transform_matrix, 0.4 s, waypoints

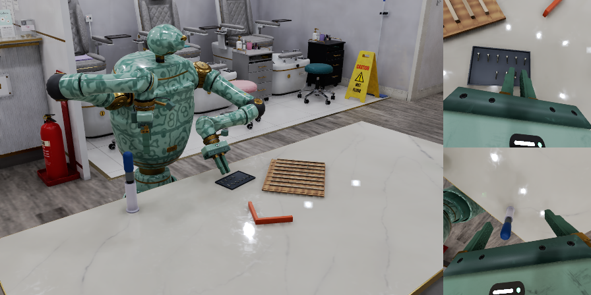R 465 -362 281, 0 0 -100, 76 -65 0, 110. L 464 21 49, 65 -10 -75, -15 -99 0, 13. Base. Camera 1573 -1184 816, -63 68 -38, 73 68 0
right matrix: 0.645 0.764 -0.005 0.465 0.764 -0.645 0.000 -0.362 -0.003 -0.003 -1.000 0.281; gripper: 0.110
left matrix: 0.744 -0.153 0.651 0.464 -0.115 -0.988 -0.101 0.021 0.658 0.000 -0.753 0.049; gripper: 0.013
base: 0.000 0.000 0.000

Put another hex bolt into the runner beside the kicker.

right matrix: 0.644 0.765 -0.003 0.465 0.765 -0.644 -0.003 -0.361 -0.004 0.000 -1.000 0.281
left matrix: 0.749 -0.144 0.647 0.465 -0.108 -0.990 -0.095 0.020 0.654 0.002 -0.756 0.020
